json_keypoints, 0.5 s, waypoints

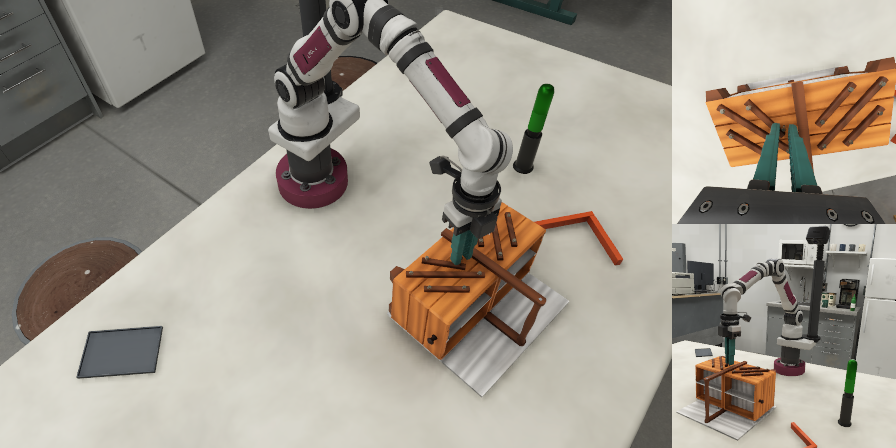R 443 -89 174, 0 0 -100, 39 92 0, 12. Camera 645 -603 921, -44 45 -78, 77 64 -6
{"arm": {"points": [442.5, -88.3, 294.2, 436.4, -103.6, 174.2, 448.8, -74.0, 174.1]}}

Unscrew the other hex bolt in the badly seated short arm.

{"arm": {"points": [442.8, -88.8, 294.0, 427.6, -94.8, 174.1, 457.8, -84.0, 174.0]}}
